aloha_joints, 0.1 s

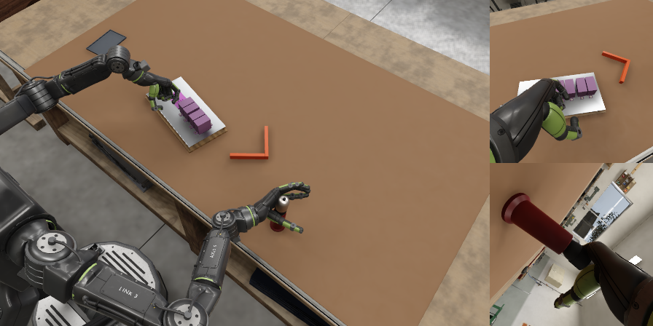R joints 61 76 -83 103 -21 -56 20, 556 -537 898, 45 -89 -4, 89 45 -5, 96, tips 15 -12 123, 21 104 125, 4 106 125, -12 107 121, -28 104 102. L joints 68 21 -51 77 64 -78 53, 590 31 886, -25 -48 -84, -96 6 25, 24, tips 17 -20 107, 16 -74 107, 7 -44 74, -10 -40 66, -21 -39 60. Torso joints 313. Base. Camera 98 -714 1863, 42 35 -84, 64 -77 0
[1.179, 0.369, -0.890, 1.353, 1.109, -1.369, 0.924, 0.25, 0.017, -0.020, 0.107, 0.016, -0.074, 0.107, 0.007, -0.044, 0.074, -0.010, -0.040, 0.066, -0.021, -0.039, 0.060, 1.070, 1.333, -1.457, 1.803, -0.367, -0.975, 0.351, 1.00, 0.015, -0.012, 0.123, 0.021, 0.104, 0.125, 0.004, 0.106, 0.125, -0.012, 0.107, 0.121, -0.028, 0.104, 0.102, 0.313, 0.000, 0.000, 0.000]

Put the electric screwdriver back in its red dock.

[1.178, 0.370, -0.890, 1.353, 1.109, -1.369, 0.924, 0.26, 0.017, -0.019, 0.107, 0.016, -0.074, 0.108, 0.007, -0.044, 0.074, -0.010, -0.040, 0.066, -0.021, -0.039, 0.059, 1.065, 1.337, -1.454, 1.858, -0.359, -1.021, 0.332, 1.00, 0.015, -0.013, 0.123, 0.021, 0.106, 0.124, 0.004, 0.107, 0.125, -0.012, 0.107, 0.121, -0.028, 0.104, 0.102, 0.313, 0.000, 0.000, 0.000]
